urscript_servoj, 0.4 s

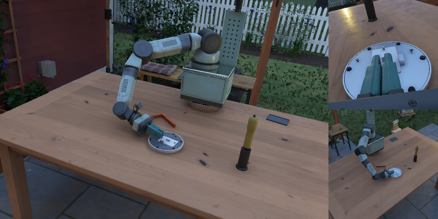R joints 55 96 43 71 21 66 44, 493 -73 42, 15 97 -19, 99 -15 0, 6. Camera 1514 310 696, -84 -31 -44, -38 92 8
servoj([0.9534, 1.6742, 0.7457, 1.2407, 0.3625, 1.1595, 0.7657])
rq_move(238)

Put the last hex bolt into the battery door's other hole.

servoj([0.9506, 1.6811, 0.7438, 1.2318, 0.3616, 1.1626, 0.7634])
rq_move(255)
